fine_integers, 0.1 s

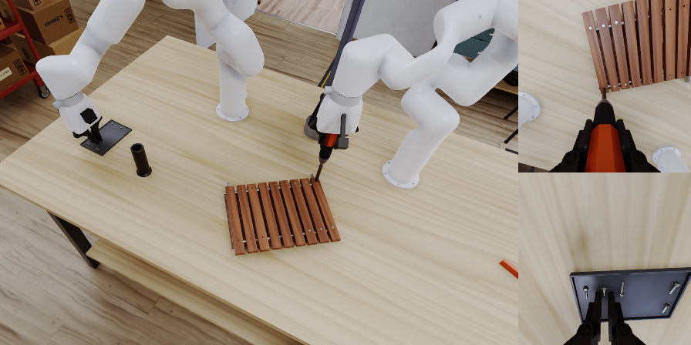R 437 -658 33, -3 18 -98, -100 7 4, 8. L 262 78 233, -1 -1 -100, 40 -92 0, 30. Camera 958 134 887, -59 -21 -78, -42 90 8
43701,-65760,3349,-20653,22214,2248,823,26175,7799,23270,30692,6434,-170,3048

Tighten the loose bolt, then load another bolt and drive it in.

43695,-65762,2949,-20651,22211,2218,911,26120,7880,22570,30688,6410,-179,0
